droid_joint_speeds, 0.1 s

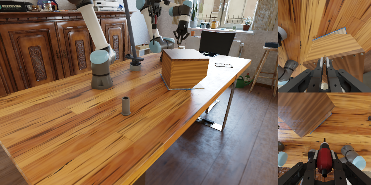R joints 32 -19 95 75 90 28, 276 -128 420, -1 0 -100, 6 -100 0, 31. L joints 10 -30 129 107 69 122, 320 151 255, 6 -37 -93, 94 33 -8, 6. Camera 989 -1129 489, -58 69 -43, 76 64 1

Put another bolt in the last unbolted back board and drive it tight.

[0.00, 0.00, 0.00, 0.00, 0.00, 0.00, 0.77, 0.54, -0.01, 0.16, 0.68, -0.15, 0.56, 1.00]
